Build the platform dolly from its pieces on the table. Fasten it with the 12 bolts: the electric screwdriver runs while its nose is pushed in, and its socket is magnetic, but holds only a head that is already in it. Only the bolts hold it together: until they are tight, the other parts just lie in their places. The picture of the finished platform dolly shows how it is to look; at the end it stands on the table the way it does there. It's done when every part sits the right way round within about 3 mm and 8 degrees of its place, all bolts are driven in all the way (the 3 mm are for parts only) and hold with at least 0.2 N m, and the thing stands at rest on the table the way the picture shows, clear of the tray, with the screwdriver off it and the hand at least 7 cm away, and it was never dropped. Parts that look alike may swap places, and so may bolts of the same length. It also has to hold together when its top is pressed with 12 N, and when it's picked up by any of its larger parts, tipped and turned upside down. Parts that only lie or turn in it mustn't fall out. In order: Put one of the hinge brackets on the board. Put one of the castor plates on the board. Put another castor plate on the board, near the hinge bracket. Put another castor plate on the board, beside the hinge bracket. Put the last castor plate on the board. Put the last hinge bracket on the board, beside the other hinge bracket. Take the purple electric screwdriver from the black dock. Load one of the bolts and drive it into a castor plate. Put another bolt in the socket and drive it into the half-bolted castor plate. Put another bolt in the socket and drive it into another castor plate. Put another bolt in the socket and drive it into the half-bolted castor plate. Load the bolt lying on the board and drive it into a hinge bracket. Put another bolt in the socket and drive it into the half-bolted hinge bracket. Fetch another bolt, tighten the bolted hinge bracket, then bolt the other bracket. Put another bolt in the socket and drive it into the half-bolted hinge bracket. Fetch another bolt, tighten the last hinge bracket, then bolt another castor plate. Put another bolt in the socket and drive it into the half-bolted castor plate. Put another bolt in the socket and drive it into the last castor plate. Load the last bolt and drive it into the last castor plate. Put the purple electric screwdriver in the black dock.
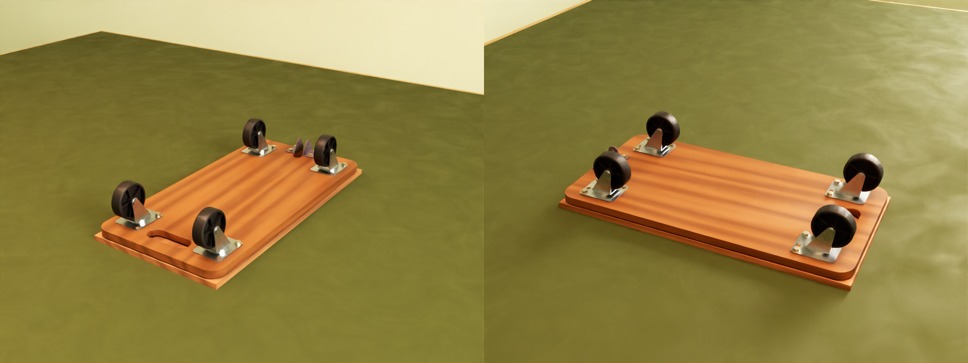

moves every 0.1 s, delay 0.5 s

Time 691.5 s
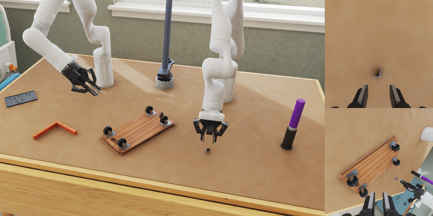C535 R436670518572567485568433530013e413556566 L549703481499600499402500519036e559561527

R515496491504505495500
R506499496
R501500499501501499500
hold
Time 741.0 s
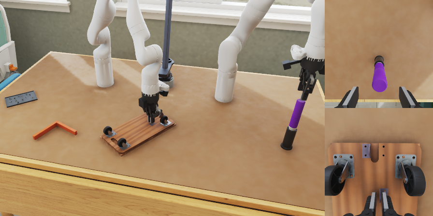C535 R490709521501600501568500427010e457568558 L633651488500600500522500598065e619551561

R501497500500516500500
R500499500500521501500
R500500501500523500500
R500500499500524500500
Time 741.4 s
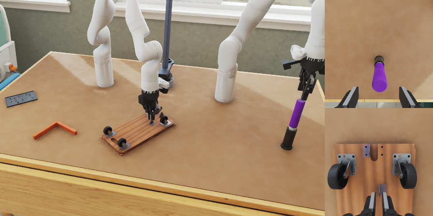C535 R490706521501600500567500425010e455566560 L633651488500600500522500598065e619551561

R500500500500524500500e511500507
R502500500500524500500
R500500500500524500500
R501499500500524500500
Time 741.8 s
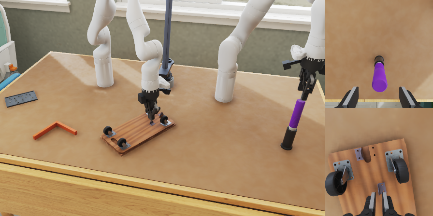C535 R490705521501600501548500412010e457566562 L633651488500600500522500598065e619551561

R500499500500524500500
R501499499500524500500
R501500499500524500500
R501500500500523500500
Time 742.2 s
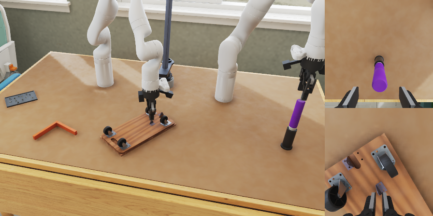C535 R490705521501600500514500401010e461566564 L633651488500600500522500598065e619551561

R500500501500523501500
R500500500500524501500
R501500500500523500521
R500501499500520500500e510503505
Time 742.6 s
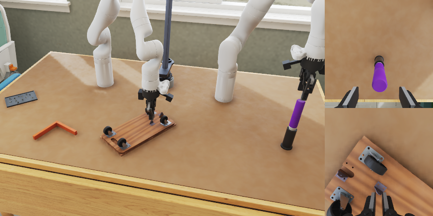C535 R490704521501600500478500402010e464566567 L633651488500600500522500598065e619551561

R501502500500515500500
R501503500500509500500
R500502500500505500500
hold
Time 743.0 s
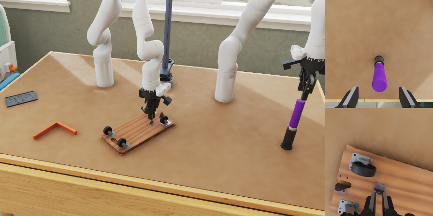C535 R491704521500600500445500416010e468566569 L633651488500600500522500598065e619551561

R500500500
hold
hold
hold
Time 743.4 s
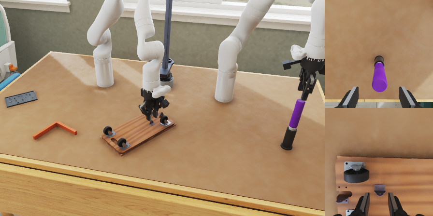C535 R491705521501600500428501431031e471567571 L633651488500600500522500598065e619551561

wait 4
R500501500
R500503500
R500507500
R500510499
R499511499499499500500
R500510499
R500508499
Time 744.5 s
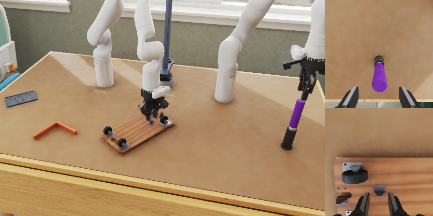C535 R491705521501600500426500432031e472568570 L633651488500600500522500598065e619551561

R500506499
hold
hold
R500500500500500500487
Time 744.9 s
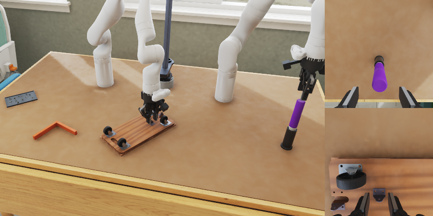C535 R491709520501600499427500432031e473570568 L633651488500600500522500598065e619551561

hold
hold
R501500500500500500493
hold
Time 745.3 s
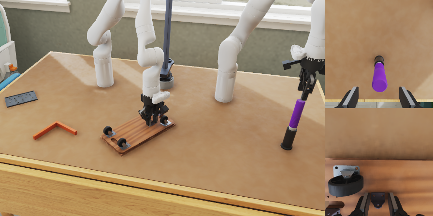C535 R491712520501600499427500432031e473571567 L633651488500600500522500598065e619551561

hold
R500500500500500500504
hold
hold
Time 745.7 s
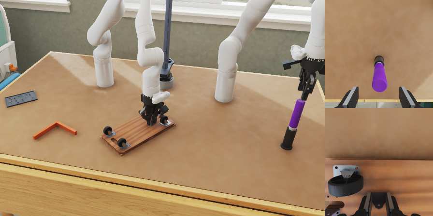C535 R491712520501600499427500432022e473571567 L633651488500600500522500598065e619551561

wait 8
R500499501
R501498502
R506497506
R511498510
R515500515
R518501517500501500500
R519500519
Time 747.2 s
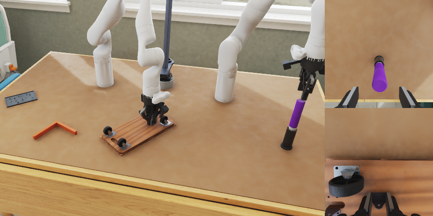C535 R491711520501600499427500432022e473571568 L633651488500600500522500598065e619551561

R519500519
R516501516
R513501512
R507502507
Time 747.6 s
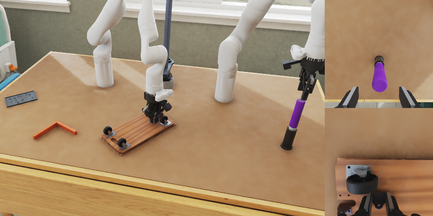C535 R495711524501600499427500432022e475570570 L633651488500600500522500598065e619551561

R503502503
hold
hold
hold
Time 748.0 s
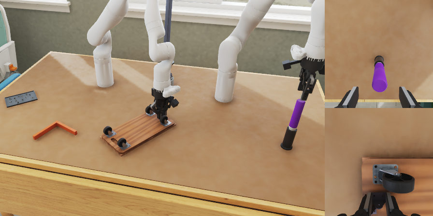C535 R503711532501600499426500432022e479570576 L633651488500600500522500598065e619551561

hold
hold
hold
hold
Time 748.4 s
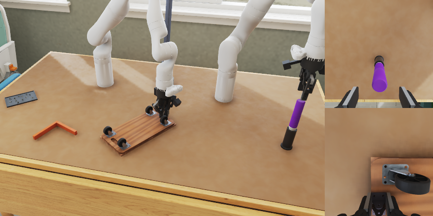C535 R505712534501600499426500432022e481570577 L633651488500600500522500598065e619551561

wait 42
R500500500500500500514
R500500500500500500508 L500503500
L501507500
R500499500 L502516501
R500497500 L503524501
R500493500 L502531501
R500489500 L501532500
R501488500 L500530500
R501488500 L499525500
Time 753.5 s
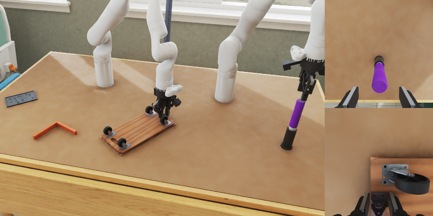C535 R505712533501600499426500432030e481570577 L633653488500600500522500598065e619551561

R497485501e496493509 L499517500
R492480501500501500540 L500510500499500500460
R484481503500502500540 L500505500499500500460
R473486506500503500540 L500501500500500500460
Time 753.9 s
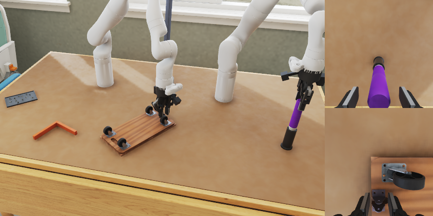C535 R505709534501600499426500432030e479569578 L634664488500600501522500598065e623553558

R462492509500505500540 L500500501500500500460
R454496511500506500526 L500500500500500499490
R450500513501506500500 L500500500500500499490
R449500512500506500500 L500500500500500500490
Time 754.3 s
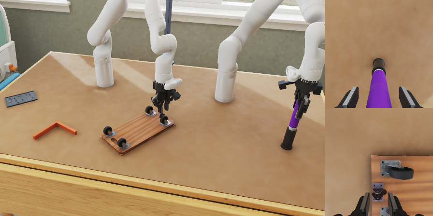C535 R503702534501600499426500433030e477565581 L634673488499600500522500598065e625555555

R449500513500506501500
R448501513500506501500e478490504
R449501512500507500500
R449500512500507500500
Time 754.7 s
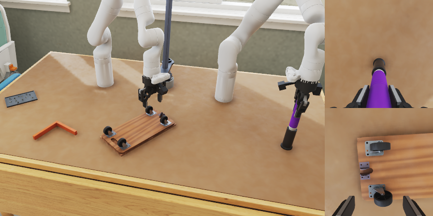C535 R488698537501600499422500438085e467558584 L633673488500600500522500598037e625555555

R450500512500506501500
R449501512501506501500
R449501512501506500500
R449500511500507500500
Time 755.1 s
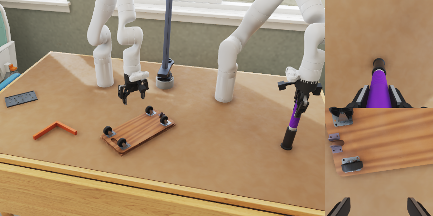C535 R467698543501600499417500445085e456553586 L633673488500600500522500598037e625555555

R449501512500507501500
R449501512500506501500
R449501513500506501500e479499497
R448501512500506501500
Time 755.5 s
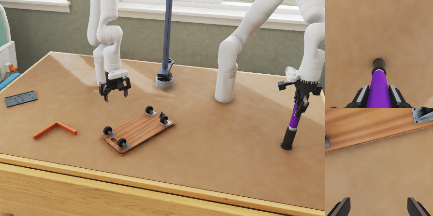C535 R445699548501600500412500453085e445550586 L633673488500600500522500598037e625555555

R448501513500506501500
R449501513500507500500
R449501513500507500500
R448501512501506501500
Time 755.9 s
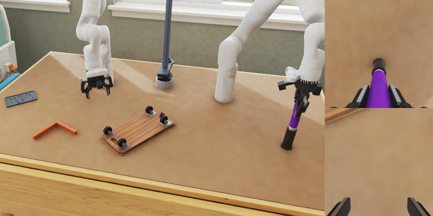C535 R423699553501600500408501461085e433548585 L633673488500600500522500598037e625555555

R448501512501506501500
R449501512501507501500
R449501512500507501500e475506492
R448501513500506501500
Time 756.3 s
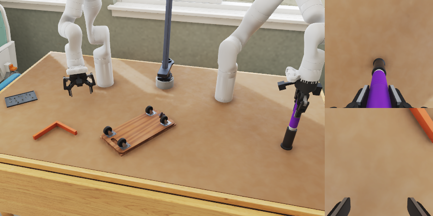C535 R401699559501600499405501470085e422548584 L633673488500600500522500598037e625555555

R448500513500506500500
R448501512500507500500
R448501512500507500500
R449501512500506500500
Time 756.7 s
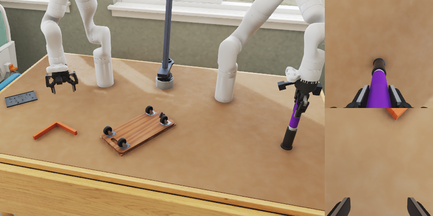C535 R380700564501600500402501479085e410549582 L633673488500600500522500598037e625555555

R449500512500506501500e471513494
R449500512500506501500
R452500512500506500500
R456501511500505500500
